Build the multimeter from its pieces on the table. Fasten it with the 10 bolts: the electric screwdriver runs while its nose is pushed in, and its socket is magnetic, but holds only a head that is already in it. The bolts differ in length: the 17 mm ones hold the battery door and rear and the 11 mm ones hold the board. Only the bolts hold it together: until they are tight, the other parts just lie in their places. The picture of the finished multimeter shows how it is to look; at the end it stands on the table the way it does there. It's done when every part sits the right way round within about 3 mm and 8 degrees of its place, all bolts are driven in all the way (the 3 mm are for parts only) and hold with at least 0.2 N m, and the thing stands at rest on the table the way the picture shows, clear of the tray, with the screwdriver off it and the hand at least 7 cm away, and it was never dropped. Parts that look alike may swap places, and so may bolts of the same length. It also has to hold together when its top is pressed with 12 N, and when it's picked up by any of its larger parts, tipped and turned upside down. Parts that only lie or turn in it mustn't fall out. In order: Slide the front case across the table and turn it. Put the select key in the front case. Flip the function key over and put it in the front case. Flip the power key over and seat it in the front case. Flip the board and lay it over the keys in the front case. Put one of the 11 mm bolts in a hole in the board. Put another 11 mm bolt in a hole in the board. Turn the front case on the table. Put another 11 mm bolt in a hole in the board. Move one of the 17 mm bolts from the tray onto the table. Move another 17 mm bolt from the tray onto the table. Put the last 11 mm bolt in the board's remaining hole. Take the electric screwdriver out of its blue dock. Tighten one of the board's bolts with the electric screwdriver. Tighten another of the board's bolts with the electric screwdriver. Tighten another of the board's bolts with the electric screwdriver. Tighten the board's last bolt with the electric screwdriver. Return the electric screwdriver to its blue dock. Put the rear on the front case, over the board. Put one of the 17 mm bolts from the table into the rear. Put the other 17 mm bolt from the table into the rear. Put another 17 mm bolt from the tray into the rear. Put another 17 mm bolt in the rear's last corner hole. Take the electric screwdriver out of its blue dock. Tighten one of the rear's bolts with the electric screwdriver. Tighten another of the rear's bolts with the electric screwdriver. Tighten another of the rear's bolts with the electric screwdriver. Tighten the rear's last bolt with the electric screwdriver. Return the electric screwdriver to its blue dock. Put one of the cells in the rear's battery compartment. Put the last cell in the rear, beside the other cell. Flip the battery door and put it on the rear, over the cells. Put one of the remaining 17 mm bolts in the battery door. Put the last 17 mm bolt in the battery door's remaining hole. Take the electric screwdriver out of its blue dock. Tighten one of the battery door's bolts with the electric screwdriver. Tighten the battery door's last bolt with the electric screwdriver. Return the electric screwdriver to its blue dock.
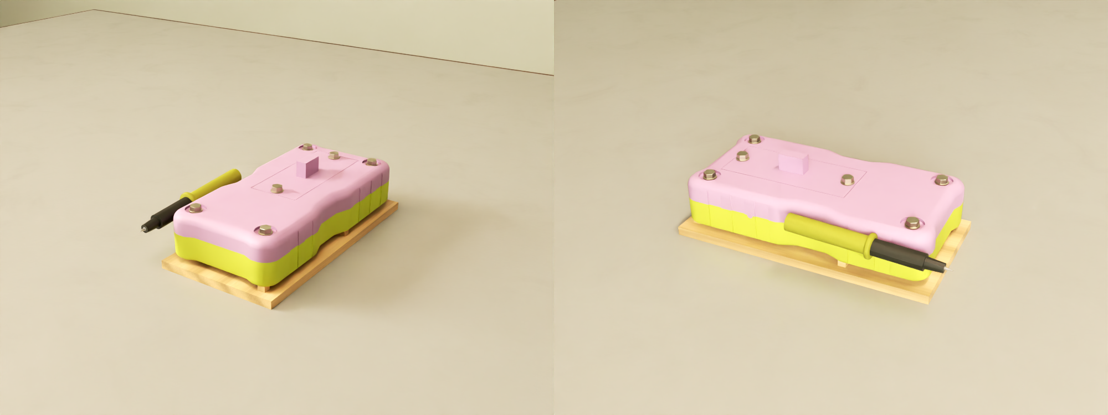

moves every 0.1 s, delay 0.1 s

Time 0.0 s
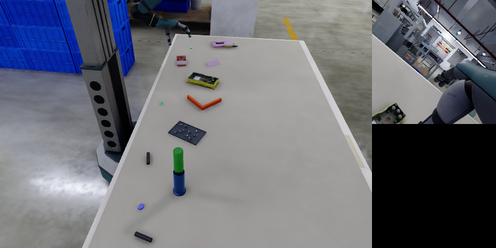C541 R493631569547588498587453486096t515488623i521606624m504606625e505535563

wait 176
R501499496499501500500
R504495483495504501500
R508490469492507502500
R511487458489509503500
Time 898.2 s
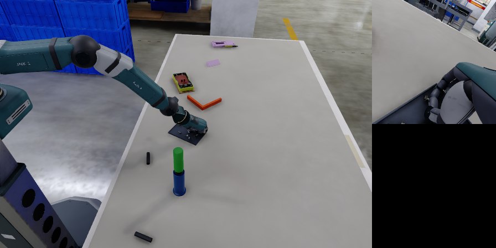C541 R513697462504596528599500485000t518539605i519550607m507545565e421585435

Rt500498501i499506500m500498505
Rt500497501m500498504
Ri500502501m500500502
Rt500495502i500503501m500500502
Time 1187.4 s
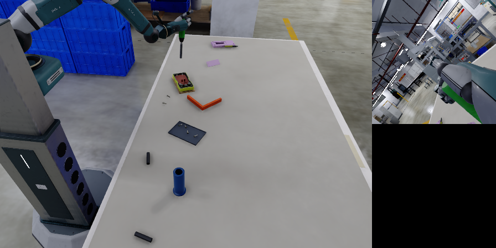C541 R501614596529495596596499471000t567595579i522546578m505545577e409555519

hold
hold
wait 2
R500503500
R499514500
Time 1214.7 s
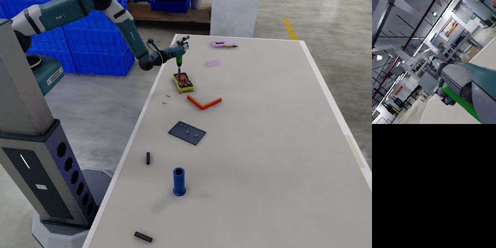C541 R498635569539489591592495460000t567594579i522543577m505542575e417566513

R498509500499500497500
R499508500
R500504500
R500502500
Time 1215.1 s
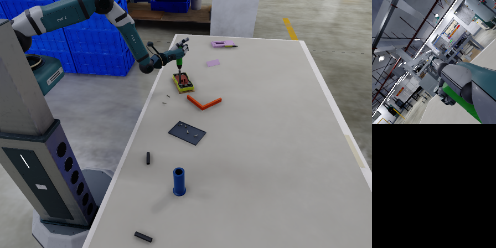C541 R498638569539488591591492460000t567594579i522543577m505542575e418570514

R500503500
R500504500
R499504500
R499504500
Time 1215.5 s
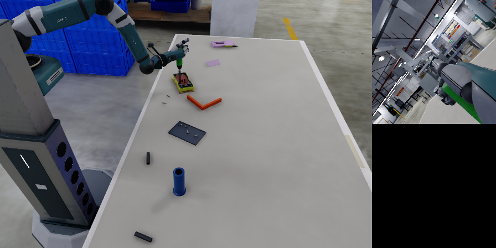C541 R498639569539488591591492460000t567594579i522543577m505542575e418571514

R500505500
R500505500
R500504500
R500504500
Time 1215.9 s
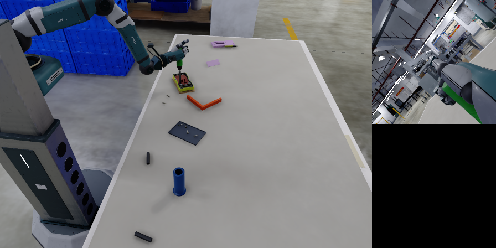C541 R498640569539489591591492460000t567594579i522543577m505542575e418572514

R500504500
R500504500
hold
hold
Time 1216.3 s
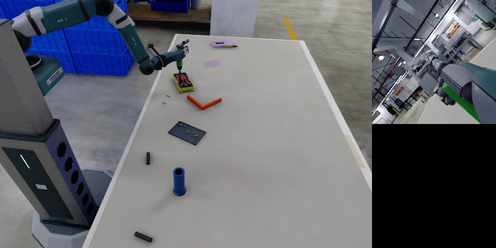C541 R498641569539489591591492460000t567594579i522543577m505542575e418572514

hold
hold
hold
hold
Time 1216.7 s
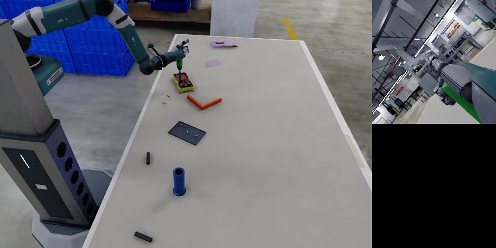C541 R498641569539489591591492460000t567594579i522543577m505542575e418572514

R499504499
hold
R500504500
R500505500
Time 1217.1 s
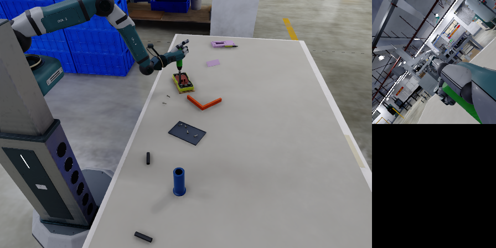C541 R498641569539489591591492460000t567594579i522543577m505542575e418572514

hold
R500505499
hold
R500505499
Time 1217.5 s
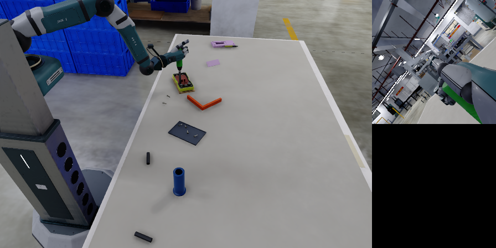C541 R498641569539489591591492460000t568594579i522543577m505542575e419573514

R500505499
R500505499
R500506499
hold
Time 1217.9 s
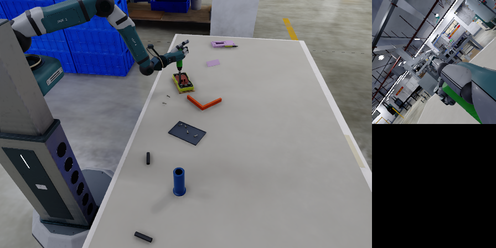C541 R498642569539489591591492460000t568594579i522543577m505542575e419573514

R500506499
R500506499
R500507499
hold
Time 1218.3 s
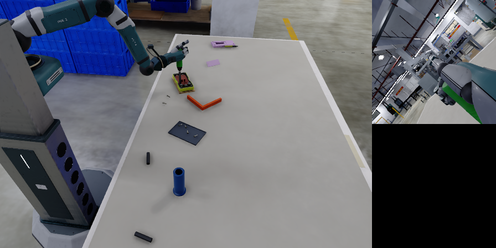C541 R498642569539490591591492460000t568594579i522543577m505542575e419573514

R500507499
hold
R500507499
R500507498
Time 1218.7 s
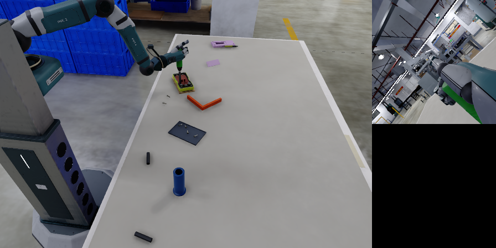C541 R498642569539490592591492460000t568594579i522543577m505542575e419573514

hold
hold
hold
Ri500500493
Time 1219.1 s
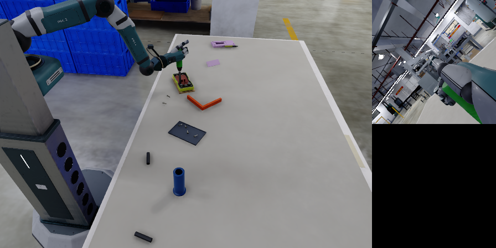C541 R497642570539490592591492460000t568594579i522543577m505542575e419573514

Rm500501492
hold
R501507498
hold
hold
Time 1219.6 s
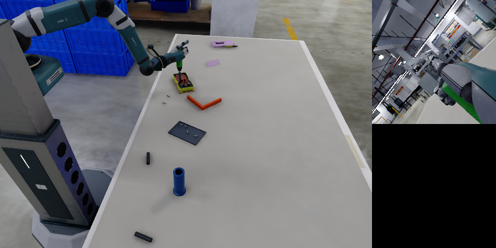C541 R498642569539490591591491460000t568594579i522543577m505542575e419573514

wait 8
R500505499
R500502499
R498502505499499499500
R494505514493499497500
R492508522488498496500
